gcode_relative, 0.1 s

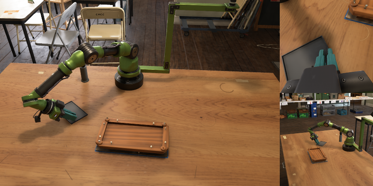R 343 -241 27, -35 61 -71, 87 49 0, 10. Camera 1165 121 830, -79 -4 -61, -6 100 1

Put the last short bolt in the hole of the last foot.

G91 G1 X-0.6 Y-0.6 Z-0.3
